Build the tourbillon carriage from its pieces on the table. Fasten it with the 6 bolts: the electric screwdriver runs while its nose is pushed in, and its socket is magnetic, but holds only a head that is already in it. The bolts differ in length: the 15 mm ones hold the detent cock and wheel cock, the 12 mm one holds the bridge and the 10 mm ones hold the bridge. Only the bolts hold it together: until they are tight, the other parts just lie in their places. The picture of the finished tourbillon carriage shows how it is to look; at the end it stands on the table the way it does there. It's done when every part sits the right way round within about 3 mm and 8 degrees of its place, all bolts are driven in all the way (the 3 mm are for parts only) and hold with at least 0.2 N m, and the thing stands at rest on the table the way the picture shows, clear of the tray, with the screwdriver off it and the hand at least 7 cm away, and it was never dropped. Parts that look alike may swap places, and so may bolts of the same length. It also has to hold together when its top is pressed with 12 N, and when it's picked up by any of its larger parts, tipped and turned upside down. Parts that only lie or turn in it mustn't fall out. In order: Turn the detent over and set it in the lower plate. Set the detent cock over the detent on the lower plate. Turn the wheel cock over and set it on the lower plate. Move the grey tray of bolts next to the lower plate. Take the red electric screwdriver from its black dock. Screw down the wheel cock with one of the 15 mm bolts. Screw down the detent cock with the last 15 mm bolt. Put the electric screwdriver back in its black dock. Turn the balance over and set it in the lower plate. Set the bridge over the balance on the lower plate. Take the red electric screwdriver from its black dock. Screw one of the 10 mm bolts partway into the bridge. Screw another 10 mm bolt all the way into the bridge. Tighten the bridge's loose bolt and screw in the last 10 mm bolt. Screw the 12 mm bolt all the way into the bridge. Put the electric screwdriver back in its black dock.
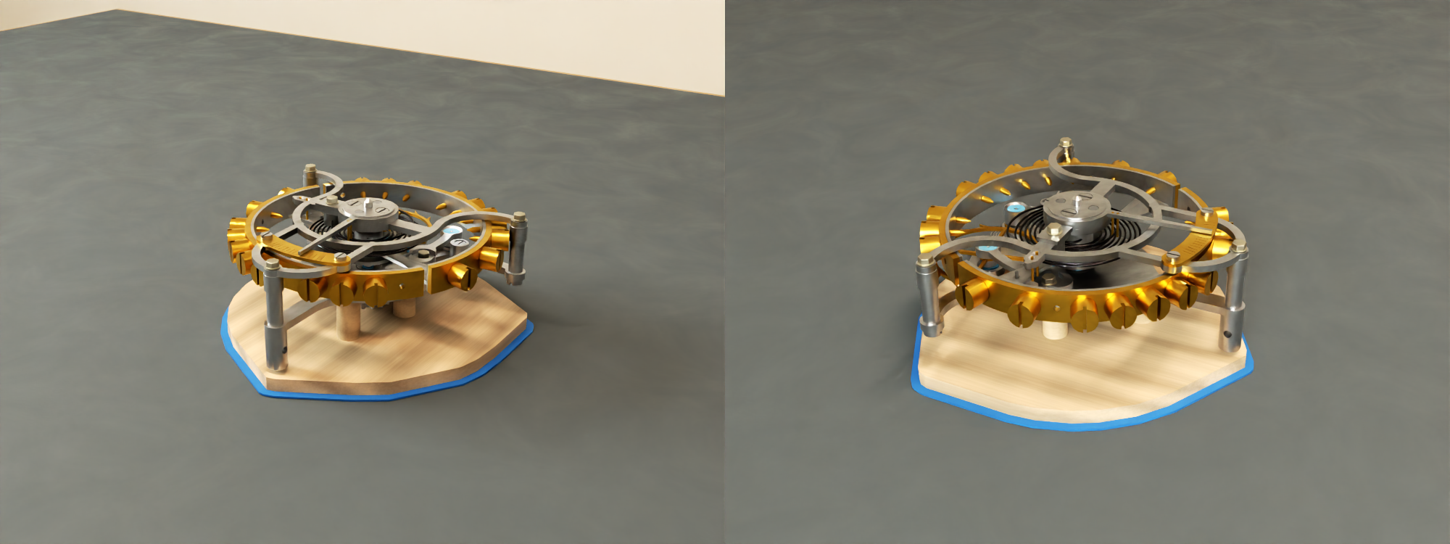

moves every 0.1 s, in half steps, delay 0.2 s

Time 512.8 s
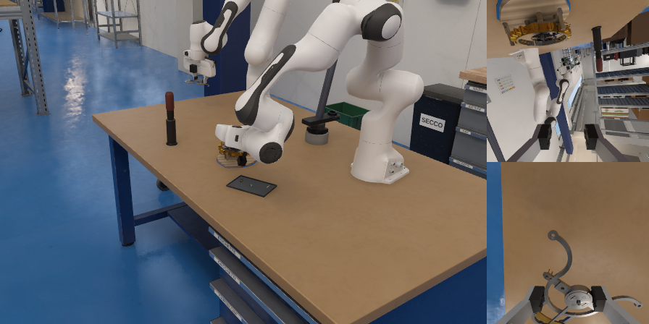C524 R447637818500600509573506432053e537515785 L500632622468509594406481470038e588533591

R487438405498482498500
R493446402498476498500
R500458396497468496500
R507468391497462496500
R514478387497456494500
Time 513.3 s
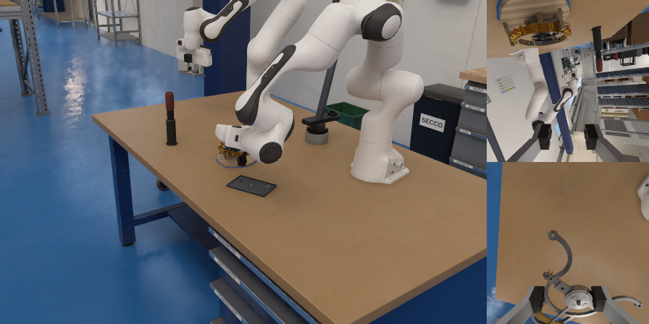C524 R444621794499600508582505444053e553520787 L500632621468509594406481470038e588533591

R519484388497452494500
R523494391497446494500
R530502392497444496500
R534508393497440496500
R536510393497438494500
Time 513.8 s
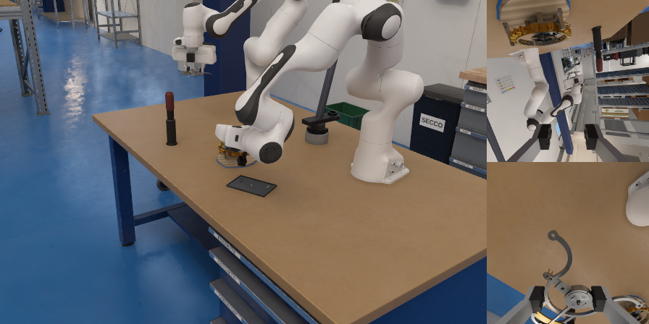C524 R448617766500600508598501483053e555522796 L500632622468509594406481470038e588533591

R538514393497436494500
R542520394495436495500
R545526397495434495500
R547532399497434494500e442478485
R548534401497432496500
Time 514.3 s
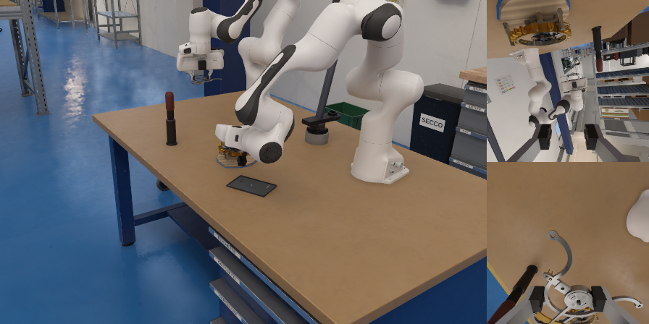C524 R458621739500600506593498538053e544519801 L500632622468509594406481470038e588533591

R550534401497432496500
R550532401495432495500
R548534401497432494500
R548534401495432497500
R548536401495430497500
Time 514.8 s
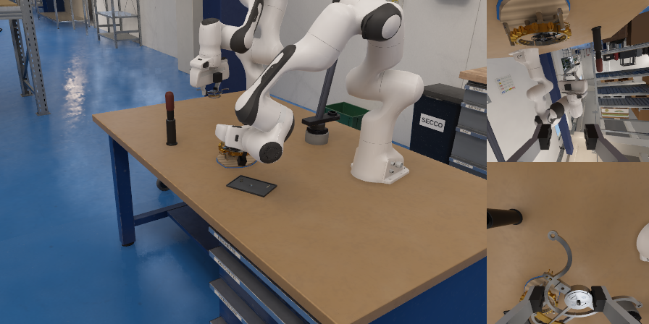C524 R470629714500600505554496584053e528514791 L500632622468509594406481470038e588533591

R548536401497430496500
R548538403498432498500
R550536401496432499500
R551534398496430499500
R549534399498430498500
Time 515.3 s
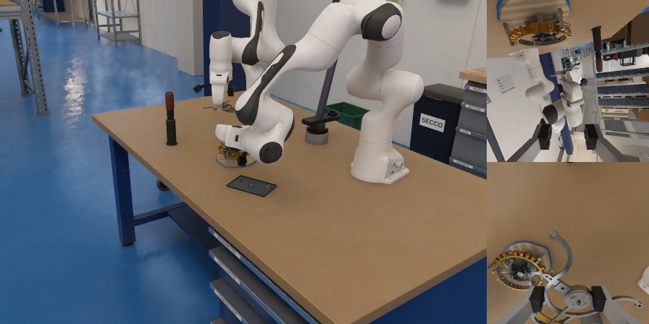C524 R483638689499600503495497600053e516514770 L500632622468509594406481470038e588533591

R550534402498432498500
R548536411498436498500
R545540420496442499500
R532548443496460499500
R520556466498478498500
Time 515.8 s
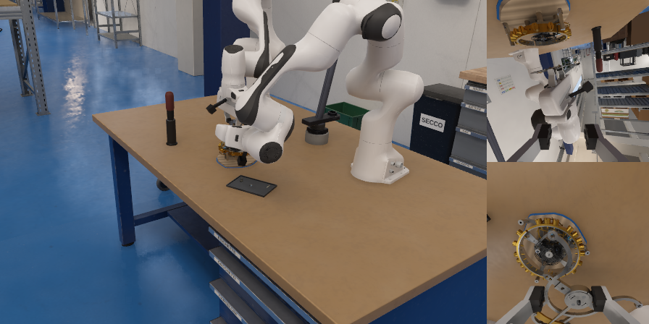C524 R495647665499600502439498579053e511520749 L500632622468509594406481470038e588533591

R507554484498490498500
R503546493
R500528498
hold
hold
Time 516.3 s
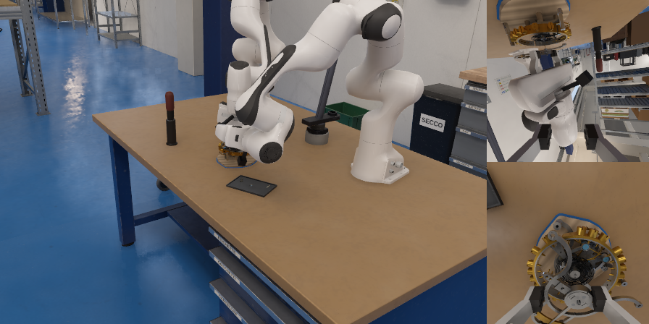C524 R498660658500600500428500569053e507526739 L500632621468509594406481470038e588533591

hold
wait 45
R500504498500500502500
R499510496501498504500
R500514498
R498512498498498502500
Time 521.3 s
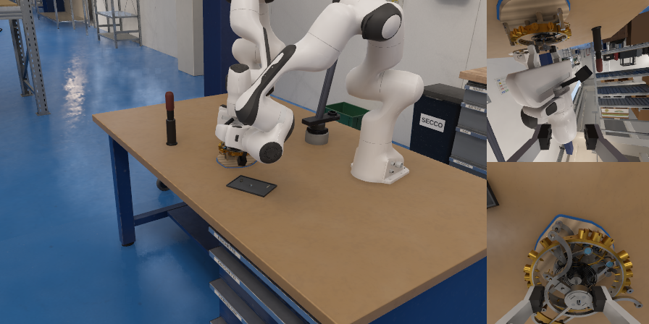C524 R498661658499600500428499569053e507527738 L500632621468509594406481470038e588533591

R498510498
R500508500
R500504500
R500504500
hold
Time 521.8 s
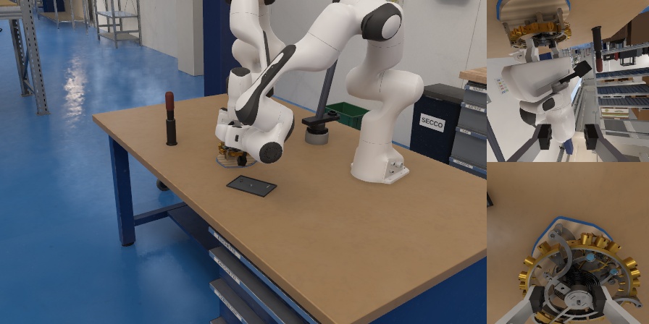C524 R498663658498600500427498568053e507528736 L500632621468509594406481470038e588533591

R500506500
hold
hold
R502506502500500500500
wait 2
Re472506501
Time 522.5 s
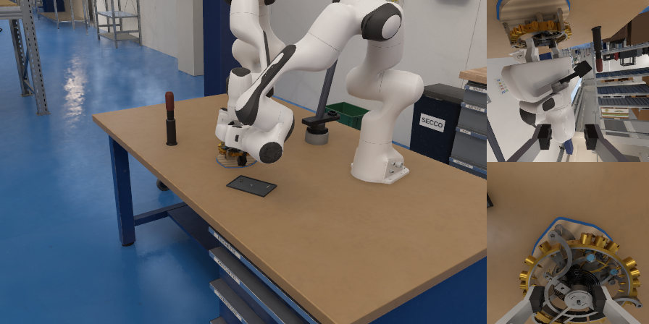C524 R498663657497600500427498568053e507528736 L500632621468509594406481470038e588533591

hold
hold
hold
hold
hold
hold
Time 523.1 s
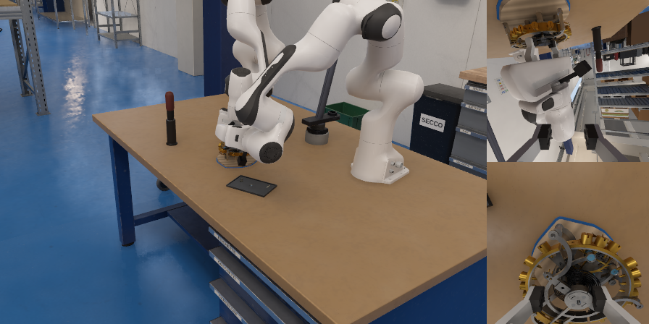C524 R498664658497600500427498568053e504529736 L500632621468509594406481470038e588533591

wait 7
R500504502
R500502502
hold
hold
R498502500
hold
R500502498
hold
R502502500
hold
R502502502
hold
R500502502
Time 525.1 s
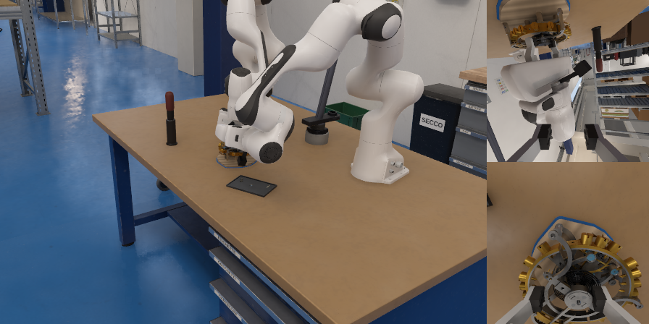C524 R498664658497600500427498568053e504529736 L500632621468509594406481470038e588533591

R498502502
R498502500
R500502500
hold
R500504500
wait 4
Re460508504
hold
hold
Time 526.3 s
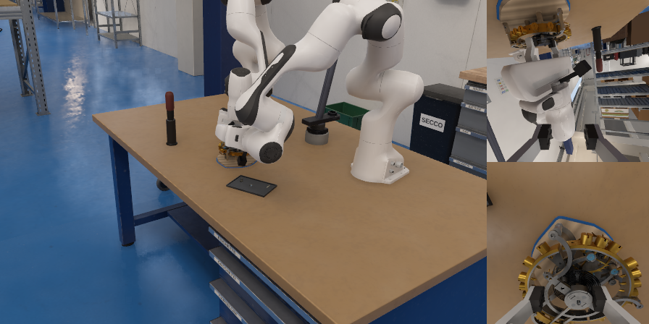C524 R498664658498600500427498568053e501529737 L500632621468509594406481470038e588533591

hold
R500504500
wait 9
R502502502
R500502502
hold
R498502500
R498502498
hold
R500502498
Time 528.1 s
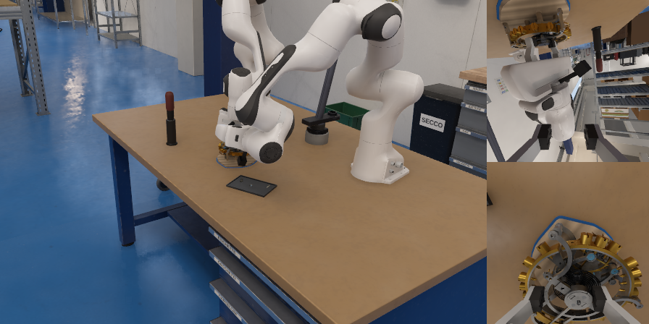C524 R498664658497600500427498568053e499529737 L500632621468509594406481470038e588533591

R502502498
hold
R504502499
R504502501
R503502504
R500502502
hold
R500502500
